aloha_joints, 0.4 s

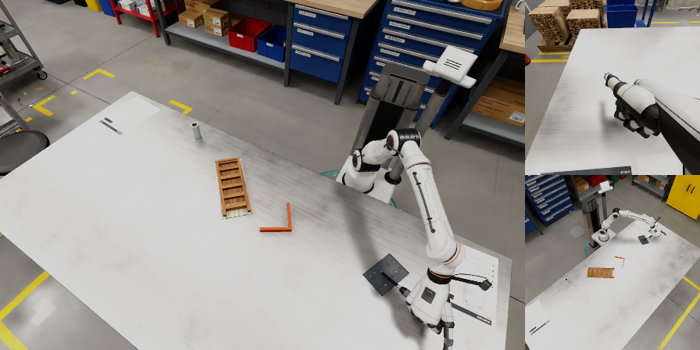R joints -34 24 78 -18 52 55, 665 448 781, -7 55 -83, 91 -30 -28, 0, tips 92 135 113, 31 57 93, 7 52 85, -17 52 75, -40 60 91. Torso joints 179. Base. Camera 1151 50 1847, -54 -32 -78, -51 86 0
[-0.589, 0.427, 1.355, -0.320, 0.903, 0.952, 0.00, 0.092, 0.135, 0.113, 0.031, 0.057, 0.093, 0.007, 0.052, 0.085, -0.017, 0.052, 0.075, -0.040, 0.060, 0.091, 0.179, 0.000, 0.000, 0.000]

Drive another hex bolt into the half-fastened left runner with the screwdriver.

[-0.588, 0.419, 1.365, -0.329, 0.910, 0.950, 0.00, 0.091, 0.136, 0.113, 0.032, 0.060, 0.089, 0.007, 0.056, 0.081, -0.017, 0.053, 0.074, -0.041, 0.061, 0.091, 0.179, 0.000, 0.000, 0.000]
